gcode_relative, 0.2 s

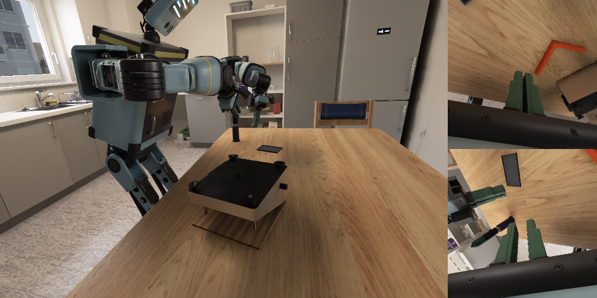R 445 -24 241, 11 65 -76, -14 -74 -66, 14. L 504 98 164, -8 -43 -90, 50 -80 33, 3. Base. Camera 652 -931 419, -27 90 -34, 96 27 -7

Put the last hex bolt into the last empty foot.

T2 G91 G1 X-6.9 Y-11.4 Z10.9 A-1.6 B3.9 C6.5 S0.4
